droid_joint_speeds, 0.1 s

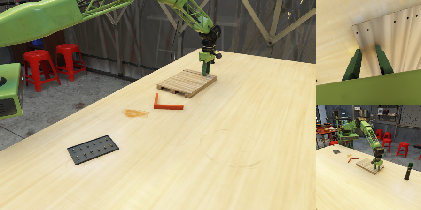R joints -9 70 56 0 53 -109, 1110 162 29, 0 0 -100, -88 -47 0, 37. Torso joints 688. Base. Camera 288 -919 506, 38 80 -45, 90 -43 0

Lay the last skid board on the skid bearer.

[-0.01, 0.04, -0.09, -0.03, 0.13, 0.00, 0.51, -0.001, 0.000, 0.000, 0.00]
